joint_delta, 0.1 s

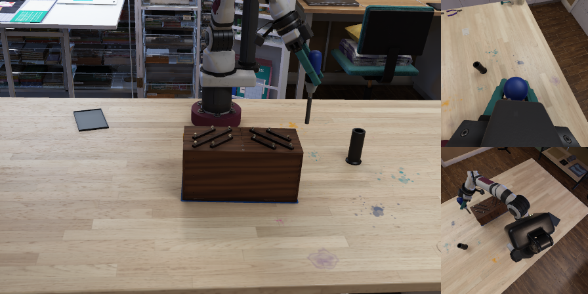R joints -12 14 92 17 68 -90, 426 208 326, 21 54 -82, 93 -37 0, 35. Camera 1669 -161 808, -87 9 -48, 8 100 4

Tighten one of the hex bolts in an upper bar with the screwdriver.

R547501506500506473490
